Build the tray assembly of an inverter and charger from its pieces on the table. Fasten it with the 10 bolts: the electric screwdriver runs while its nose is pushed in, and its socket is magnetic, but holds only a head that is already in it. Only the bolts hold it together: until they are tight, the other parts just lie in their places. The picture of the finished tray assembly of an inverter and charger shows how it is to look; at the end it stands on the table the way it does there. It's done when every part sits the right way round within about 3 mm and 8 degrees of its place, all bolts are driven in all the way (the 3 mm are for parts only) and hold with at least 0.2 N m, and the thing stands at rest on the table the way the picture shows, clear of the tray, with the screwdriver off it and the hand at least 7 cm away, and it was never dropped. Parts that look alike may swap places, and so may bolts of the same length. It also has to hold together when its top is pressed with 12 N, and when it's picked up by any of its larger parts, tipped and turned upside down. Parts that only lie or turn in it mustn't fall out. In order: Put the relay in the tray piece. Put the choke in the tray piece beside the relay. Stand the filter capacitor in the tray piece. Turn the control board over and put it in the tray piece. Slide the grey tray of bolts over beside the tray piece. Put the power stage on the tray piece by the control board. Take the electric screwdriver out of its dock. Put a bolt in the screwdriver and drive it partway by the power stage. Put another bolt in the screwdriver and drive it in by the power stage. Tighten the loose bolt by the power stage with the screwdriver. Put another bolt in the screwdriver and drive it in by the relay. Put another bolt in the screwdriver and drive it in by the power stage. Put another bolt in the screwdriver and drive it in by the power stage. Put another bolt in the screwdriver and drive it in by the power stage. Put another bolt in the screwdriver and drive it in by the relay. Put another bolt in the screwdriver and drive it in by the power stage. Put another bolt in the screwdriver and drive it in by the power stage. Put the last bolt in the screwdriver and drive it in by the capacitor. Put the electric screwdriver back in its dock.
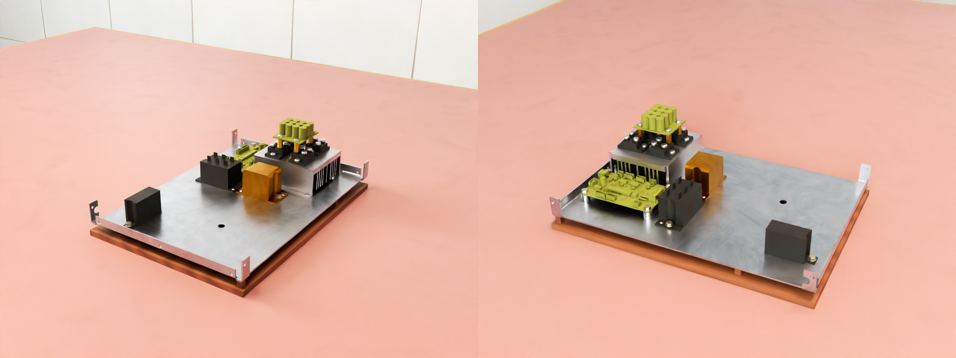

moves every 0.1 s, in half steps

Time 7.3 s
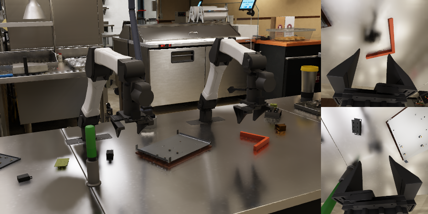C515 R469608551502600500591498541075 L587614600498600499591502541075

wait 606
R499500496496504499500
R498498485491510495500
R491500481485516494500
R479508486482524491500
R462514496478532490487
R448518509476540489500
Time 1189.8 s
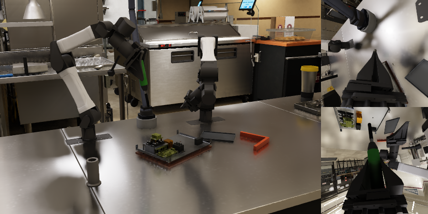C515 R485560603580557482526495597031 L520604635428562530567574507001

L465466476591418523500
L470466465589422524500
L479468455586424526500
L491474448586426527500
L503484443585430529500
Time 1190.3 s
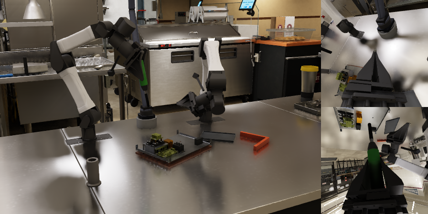C515 R485560603580557482526495597031 L516599632411540521543561566001

L519498437585430529500
L530514436585432531500
L542526439584434533500
L546532444580438534500
L546530452570444532500
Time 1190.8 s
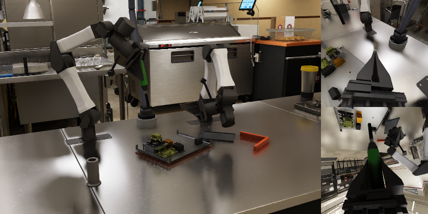C515 R485560603580557482526495597031 L522602624402520499504522597001

L539520463553454525500
L525502476533466517500
L512490485516478511500
L500488492506488508500
L495486495501494504500
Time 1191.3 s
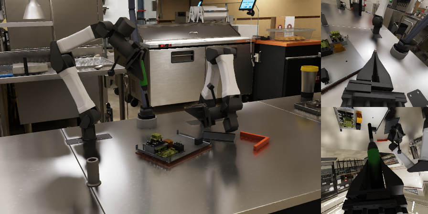C515 R485560603580557482526495597031 L526604621402512485485498599001

hold
hold
L499492496499498502500
L501494496
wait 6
R508456502495496482500
R526446495491498479500
R547438494488496476500
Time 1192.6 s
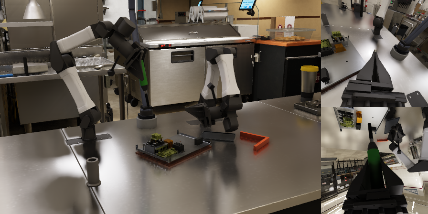C515 R485560603580557482525496597031 L526603620402512485484498599001

R570430500488492474500
R600426513488488474500
R627426528488482474500
R643430545488478474500
R650434557490476475500
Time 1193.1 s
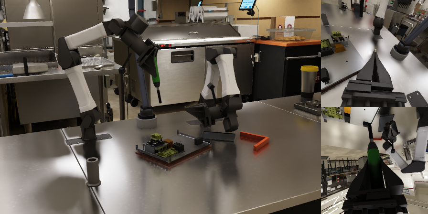C515 R500557609582557489514498599031 L526603620402512485485498599001

R649442568490478475500
R642446572493480473500
R630454571495484474500
R609462565499488475500
R587474553502494478500
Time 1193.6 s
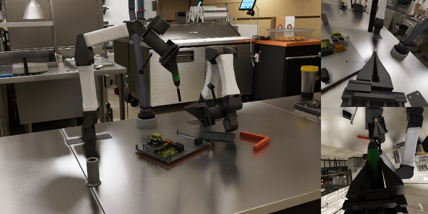C515 R520559623582557501499500600031 L526603620402512485484498599001

R564492540503498482500
R545496525502502486500
R534488513502504484500
R528486505
R524486502
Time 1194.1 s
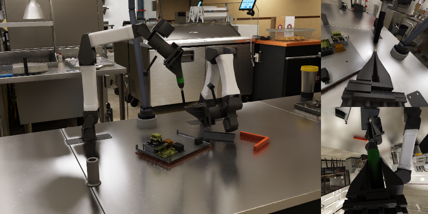C515 R523562627582557502498499600031 L526603620402512485484498599001

hold
hold
hold
hold
hold
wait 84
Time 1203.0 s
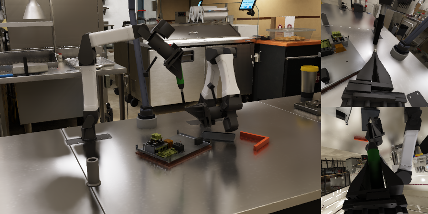C515 R523563627582557502498500600031 L526603620402512485484498599001

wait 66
R524472502503504482500
R524472504
R526476505
R523478506
R523480508
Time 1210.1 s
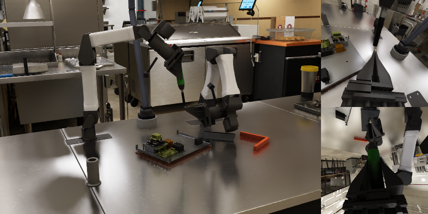C515 R524564627582557502498499600031 L526603620402512485484498599001

R521478508
R521476508
hold
R521468506
R524466504
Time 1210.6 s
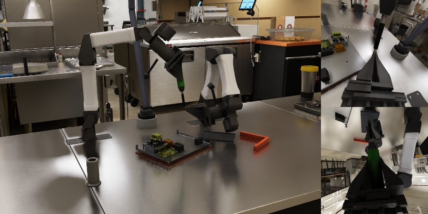C515 R524566628582558502498499600031 L526603620402512485484498599001

R524468504
R524472502
R524474502
R525476501
R522476502
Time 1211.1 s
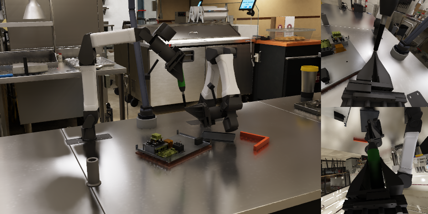C515 R525566628582557502498499600031 L526603620402512485485498599001

R522478502
hold
hold
R521478499
L501494496501498502500
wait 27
R518480501502502486500 L500490494
R508500500501502502500 L500484492499496504500
R498520501504500518500 L503476490495494503500
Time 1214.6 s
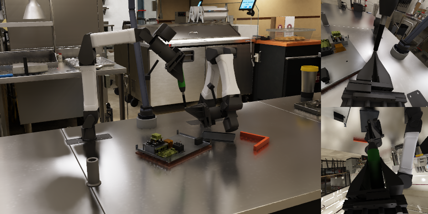C515 R525567628582557502498498600031 L526604620402512485485498599001

R504522501502500523500 L503474490
R510520501501500525500
R514516502
R514516502 L501474490
R504528501500500516500 L502468486496492505500
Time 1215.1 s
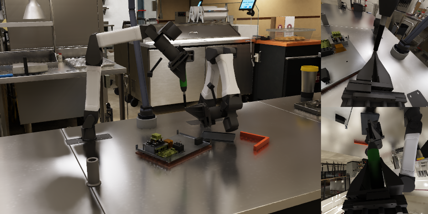C515 R527567628577563502498498600031 L526603620402512485485499599001

R493544502497500520500 L503460480498488508500
R487572501497500528500 L505452474499486512500
R485596502496500536500 L506446471500482515500
R484600500496500538500 L506446471
R484588498495500534500 L507452473503484513500
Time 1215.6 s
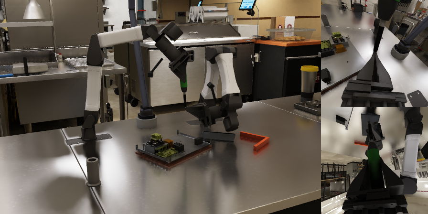C515 R528568629576565503498498600031 L526603620402512485485500599001

R496550499497500520500 L505468481505488512500
R511510499497502503500 L503488490508492508500
R516490500499502498500 L502496494511494507500
R521480499500502494500 L501502498511496507500
R520482501500502492500 L500504500511498507500
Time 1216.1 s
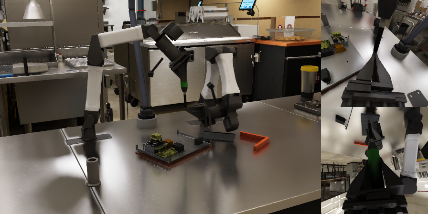C515 R528568628576565502498499600031 L526603620402513485485499599001

hold
R518480501
hold
hold
L500496500505498504500
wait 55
L498498499505498504514
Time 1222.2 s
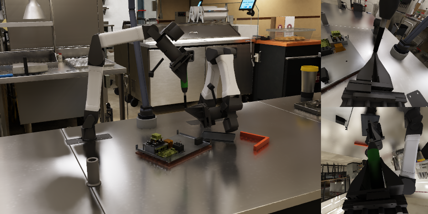C515 R528568628576565502498499600031 L526604620402512485485497599001

L498498499505498504508
R516478502
R507466504501500488500
R496452507502498486500
R485448494502504486500
R478448475502510486500
R474446450501518480500
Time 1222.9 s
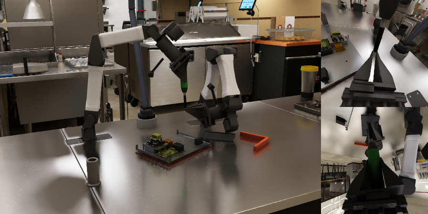C515 R528567628576565501499499600031 L526604620402512485485497599009

R477442425501524473500
R468458396501532473500
R461478375501538475500 L500498500
R456496372498542477500
R449512376498542479500
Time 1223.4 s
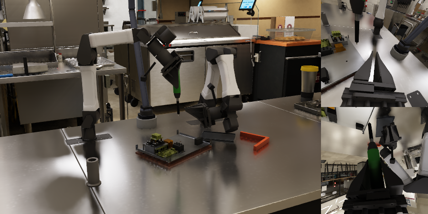C515 R518572610575565488517499599031 L526604620402512485485497599009

R446518386498540479500
R448516395498538479500
R462512413496530478500
R475506433
R492502452494510476500
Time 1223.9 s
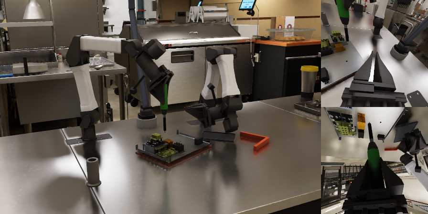C515 R505584594569568474536500593031 L526604620402512485485497599009

R504500464494504478500
R518504474495500482500
R526510480495498486500
R529506485495496486500
R528504487
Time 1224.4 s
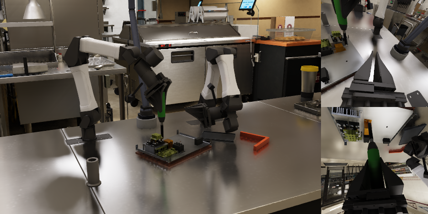C515 R503591590568568472538500592031 L526604620402512485485497599009

R528500489
R527496491497496489500
hold
hold
hold
